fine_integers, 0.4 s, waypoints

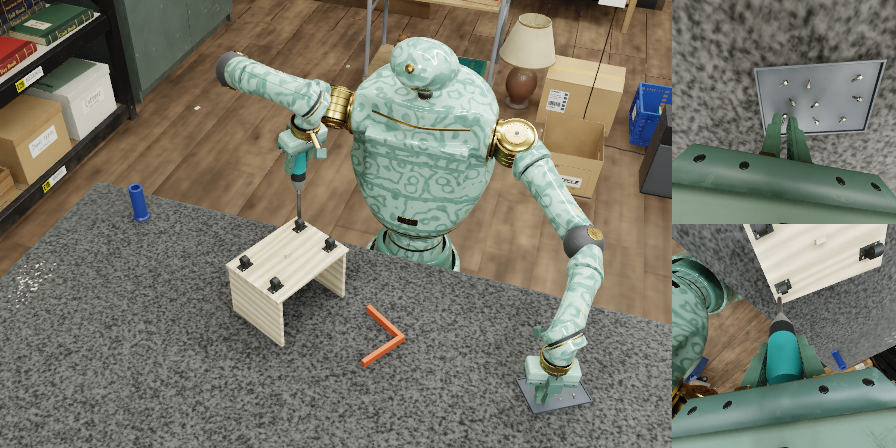R 384 -243 1105, -13 -22 -97, 86 -51 1, 37. L 601 437 781, 0 0 -100, -27 96 0, 9. Base. Camera 1602 268 2087, -71 -24 -66, -33 94 2
38368,-24349,110544,25960,14823,-3360,3690,60083,43692,78081,-4327,31087,64,941,0,0,0

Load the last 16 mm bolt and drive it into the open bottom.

38425,-24419,110386,26000,14862,-3341,0,60460,43825,78481,-4280,31092,-51,970,17,20,-1
